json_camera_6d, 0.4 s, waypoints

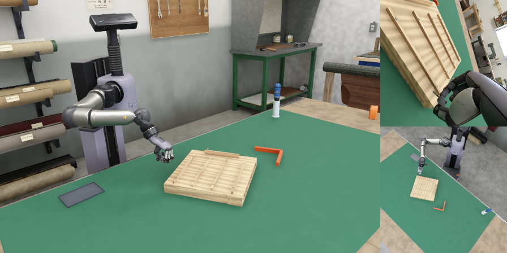R -104 146 1168, -6 98 18, 94 12 -33, 0, tips 15 34 90, 16 45 91, 5 37 58, -8 35 51. Base. Camera 654, -4 -93 -37
{"arm": {"position": [-0.104, 0.146, 1.168], "rotation": [0.344, -0.148, 0.927, 0.937, 0.122, -0.328], "gripper": 0.000, "thumb": [0.015, 0.034, 0.090], "index": [0.016, 0.045, 0.091], "middle": [0.005, 0.037, 0.058], "ring": [-0.008, 0.035, 0.051]}, "base": [0.000, 0.000, 0.000]}

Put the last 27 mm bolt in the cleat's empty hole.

{"arm": {"position": [0.008, 0.134, 1.179], "rotation": [0.539, -0.045, 0.841, 0.833, 0.177, -0.524], "gripper": 0.000, "thumb": [0.014, 0.035, 0.090], "index": [0.016, 0.044, 0.089], "middle": [0.005, 0.037, 0.058], "ring": [-0.008, 0.035, 0.051]}, "base": [0.000, 0.000, 0.000]}
